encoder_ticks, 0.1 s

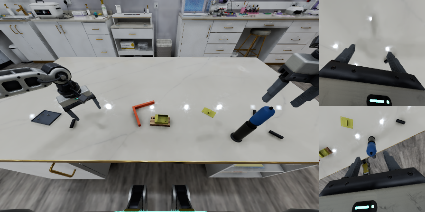R joints 120 81 -101 117 -77 104 -128, 342 -362 1009, 0 0 -100, -26 -97 0, 66. L joints 88 64 -102 97 -92 76 -103, 444 347 827, 0 -1 -100, -69 72 -1, 93. Torso joints 358. Base. Head 0 48. Camera 119 0 1230, 67 0 -74, 0 -100 0
3416,2972,896,3377,1170,3235,589,66,3049,2781,890,3148,998,2917,872,93,358,0,0,2048,2048,2594

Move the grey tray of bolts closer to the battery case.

3410,2975,891,3381,1164,3227,589,66,3038,2817,894,3079,1006,2911,846,93,363,0,0,2048,2048,2593
